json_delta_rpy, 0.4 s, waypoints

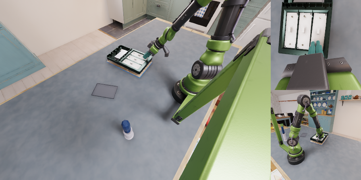R 372 -49 71, 52 22 -83, 39 -92 0, 6. Camera 27 448 533, 36 -41 -84, -75 -67 0

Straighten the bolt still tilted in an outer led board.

{"arm": {"position": {"x": 3.9, "y": 0.0, "z": 0.0}, "rotation": {"roll": -2.9, "pitch": 7.3, "yaw": -0.6}, "grip": 0.00}}
